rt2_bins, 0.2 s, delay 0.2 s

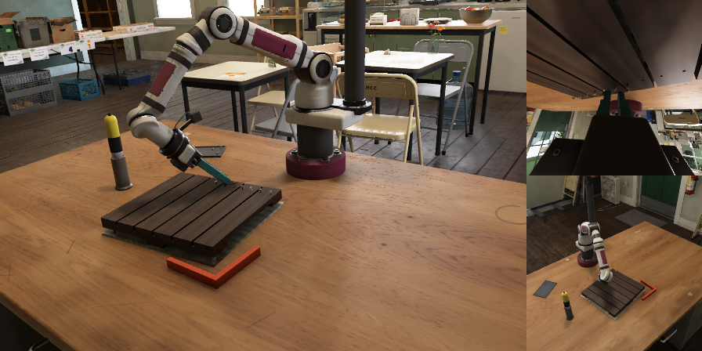R 296 -81 65, -62 34 -71, -48 -88 0, 12. Camera 1049 673 506, -71 -59 -38, -62 78 -7

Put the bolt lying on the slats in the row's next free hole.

0 128 128 125 128 128 131 217
